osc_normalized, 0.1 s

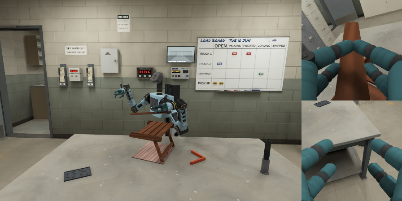R 442 -270 322, 66 67 -34, 71 -70 0, 45, tips 18 -31 131, 19 31 131, -19 31 131, -19 -31 131. L 378 586 335, 99 -3 -11, -7 -92 -38, 0, tips 19 8 127, 19 -5 126, -19 -23 131, -19 24 131. Base. Camera 889 1700 625, -39 -90 -18, -92 40 0

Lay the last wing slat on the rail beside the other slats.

[-0.001, -0.005, -0.001, 0.000, 0.000, 0.000, 0.18, 0.000, 0.000, 0.000, 0.000, 0.000, 0.000, 0.000, 0.000, 0.000, 0.000, 0.000, 0.000, -0.001, -0.005, 0.003, 0.000, 0.000, 0.000, 1.00, 0.000, 0.000, 0.000, 0.000, 0.000, 0.000, 0.000, 0.000, 0.000, 0.000, 0.000, 0.000, 0.136, -0.128, 0.062]
